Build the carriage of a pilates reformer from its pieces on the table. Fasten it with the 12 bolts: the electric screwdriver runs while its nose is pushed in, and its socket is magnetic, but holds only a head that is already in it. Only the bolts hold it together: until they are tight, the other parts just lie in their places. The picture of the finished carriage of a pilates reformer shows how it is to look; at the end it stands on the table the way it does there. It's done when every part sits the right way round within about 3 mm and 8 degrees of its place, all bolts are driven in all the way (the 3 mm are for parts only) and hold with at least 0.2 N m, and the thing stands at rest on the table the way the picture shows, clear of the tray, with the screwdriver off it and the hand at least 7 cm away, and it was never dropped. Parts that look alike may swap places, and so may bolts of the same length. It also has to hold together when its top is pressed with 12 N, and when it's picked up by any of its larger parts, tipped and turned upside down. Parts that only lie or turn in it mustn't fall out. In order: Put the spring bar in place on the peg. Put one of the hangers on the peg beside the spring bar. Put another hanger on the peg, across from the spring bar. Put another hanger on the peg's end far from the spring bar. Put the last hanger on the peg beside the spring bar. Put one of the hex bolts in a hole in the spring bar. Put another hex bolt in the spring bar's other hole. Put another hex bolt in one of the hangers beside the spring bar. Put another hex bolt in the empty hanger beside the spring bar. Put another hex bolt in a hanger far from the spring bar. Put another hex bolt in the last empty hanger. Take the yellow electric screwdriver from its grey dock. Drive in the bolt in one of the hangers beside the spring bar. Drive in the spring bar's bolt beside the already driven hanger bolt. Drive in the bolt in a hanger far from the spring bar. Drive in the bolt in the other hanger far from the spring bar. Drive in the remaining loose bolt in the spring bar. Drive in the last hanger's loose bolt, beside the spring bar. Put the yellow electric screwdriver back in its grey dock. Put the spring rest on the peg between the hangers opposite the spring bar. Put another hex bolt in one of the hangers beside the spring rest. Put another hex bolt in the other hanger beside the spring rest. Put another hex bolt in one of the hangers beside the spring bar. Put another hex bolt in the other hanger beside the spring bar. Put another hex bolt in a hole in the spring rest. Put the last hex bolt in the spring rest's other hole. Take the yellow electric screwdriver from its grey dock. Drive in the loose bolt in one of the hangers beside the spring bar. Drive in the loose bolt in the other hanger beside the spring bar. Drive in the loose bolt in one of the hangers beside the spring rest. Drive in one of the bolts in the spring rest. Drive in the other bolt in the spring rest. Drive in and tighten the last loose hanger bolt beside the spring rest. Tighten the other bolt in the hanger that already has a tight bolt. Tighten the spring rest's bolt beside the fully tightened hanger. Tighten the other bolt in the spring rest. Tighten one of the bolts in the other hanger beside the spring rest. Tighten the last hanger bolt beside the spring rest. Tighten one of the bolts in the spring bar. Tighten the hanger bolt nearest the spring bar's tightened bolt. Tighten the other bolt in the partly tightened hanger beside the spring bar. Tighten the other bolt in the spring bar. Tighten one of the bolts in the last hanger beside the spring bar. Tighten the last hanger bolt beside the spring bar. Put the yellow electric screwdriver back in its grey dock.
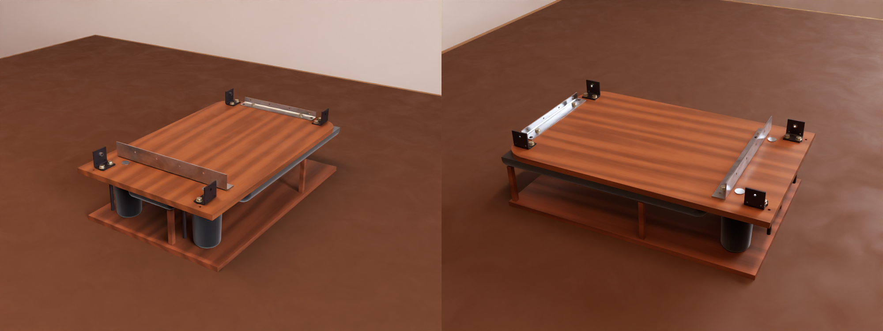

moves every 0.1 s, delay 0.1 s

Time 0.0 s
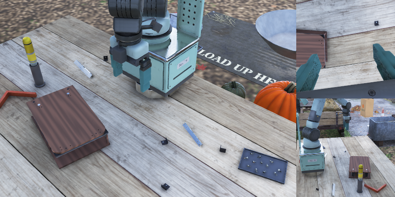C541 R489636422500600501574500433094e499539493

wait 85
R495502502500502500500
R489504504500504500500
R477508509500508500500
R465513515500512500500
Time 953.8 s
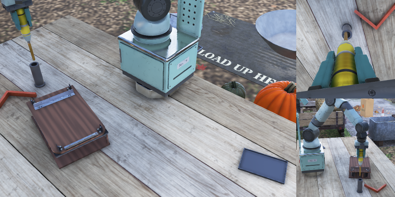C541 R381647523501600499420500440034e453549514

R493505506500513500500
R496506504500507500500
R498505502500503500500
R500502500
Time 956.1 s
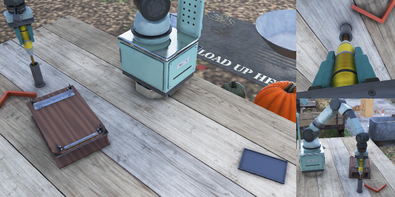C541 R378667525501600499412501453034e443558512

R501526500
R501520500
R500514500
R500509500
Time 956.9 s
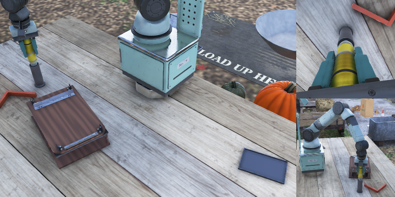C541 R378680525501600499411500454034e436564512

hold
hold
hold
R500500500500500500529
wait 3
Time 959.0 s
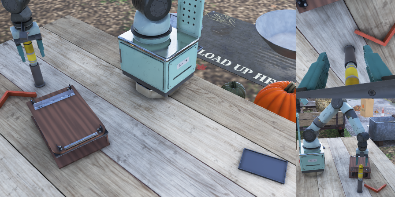C541 R389671505500600499411500454063e449556502

hold
R500500500
hold
hold
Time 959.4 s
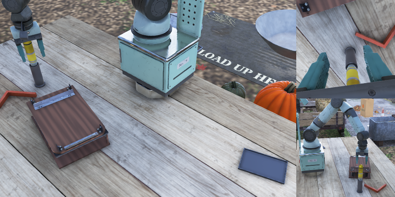C541 R390670504501600500411500454063e450555501

hold
hold
hold
hold
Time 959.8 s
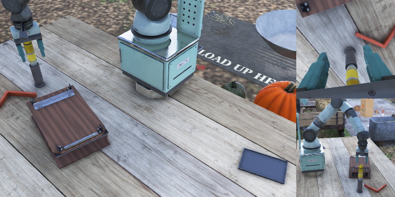C541 R390670504501600499411500454063e450555501

hold
hold
hold
hold
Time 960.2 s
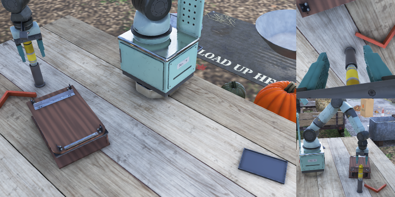C541 R390670504501600499411500454063e450555501

done
